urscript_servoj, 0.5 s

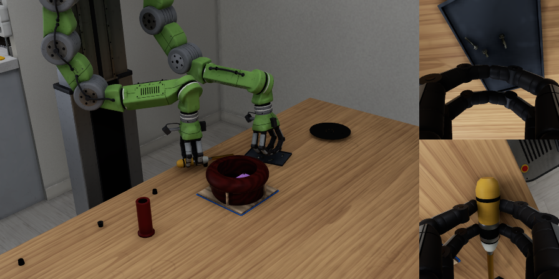R joints -42 -8 21 84 40 -118 -67, 344 42 36, 1 -1 -100, -86 51 -1, 22, tips 19 -20 145, 18 18 145, -18 19 145, -18 -19 145. L joints 9 -11 39 61 31 -94 -78, 506 256 28, 19 -2 -98, 10 99 0, 0, tips 18 5 130, 18 -5 130, -18 -5 129, -18 5 130. Torso joints 787. Base. Camera 1526 -1045 883, -64 64 -43, 72 69 -4
servoj([-0.7411, -0.1463, 0.3692, 1.4576, 0.6946, -2.0654, -1.1657]) # right
rq_move(211) # right
set_thumb([0.019, -0.020, 0.145]) # right
set_index([0.018, 0.018, 0.145]) # right
set_middle([-0.018, 0.019, 0.145]) # right
set_ring([-0.018, -0.019, 0.145]) # right
servoj([0.1655, -0.1957, 0.6794, 1.0724, 0.5454, -1.6392, -1.3556]) # left
rq_move(255) # left
set_thumb([0.018, 0.005, 0.130]) # left
set_index([0.018, -0.005, 0.130]) # left
set_middle([-0.018, -0.005, 0.129]) # left
set_ring([-0.018, 0.005, 0.130]) # left
set_torso([0.787])
set_base([0.000, 0.000, 0.0000])

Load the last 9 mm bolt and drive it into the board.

servoj([-0.7222, -0.1846, 0.3854, 1.4915, 0.7174, -2.0914, -1.1689]) # right
rq_move(241) # right
set_thumb([0.019, 0.008, 0.131]) # right
set_index([0.018, -0.021, 0.123]) # right
set_middle([-0.019, -0.021, 0.121]) # right
set_ring([-0.019, 0.022, 0.120]) # right
servoj([0.1660, -0.1715, 0.6410, 1.0437, 0.5235, -1.5837, -1.3812]) # left
set_thumb([0.018, -0.002, 0.125]) # left
set_index([0.018, 0.007, 0.122]) # left
set_middle([-0.018, 0.006, 0.122]) # left
set_ring([-0.018, -0.006, 0.123]) # left
set_base([0.000, 0.000, -0.0001])
